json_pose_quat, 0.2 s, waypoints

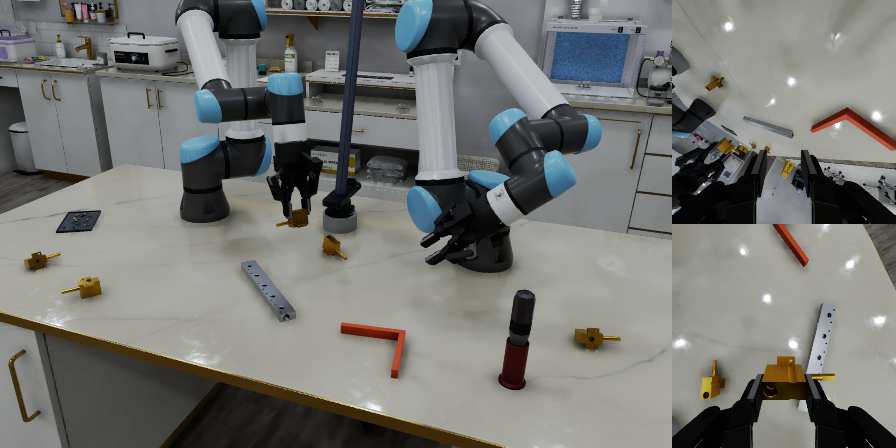R 331 18 187, 17 16 -97, 87 -48 7, 42. L 397 353 171, 6 -75 -65, 77 45 -45, 37. Camera 1453 545 674, -86 -33 -39, -36 93 1
{"right": {"position": [0.331, 0.018, 0.187], "rotation": [0.026, -0.852, -0.510, -0.113], "gripper": 0.042}, "left": {"position": [0.397, 0.353, 0.171], "rotation": [0.202, 0.376, 0.828, -0.364], "gripper": 0.037}}

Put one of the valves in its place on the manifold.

{"right": {"position": [0.338, -0.005, 0.178], "rotation": [0.017, -0.865, -0.492, -0.096], "gripper": 0.033}, "left": {"position": [0.403, 0.396, 0.161], "rotation": [0.229, 0.417, 0.829, -0.292], "gripper": 0.039}}
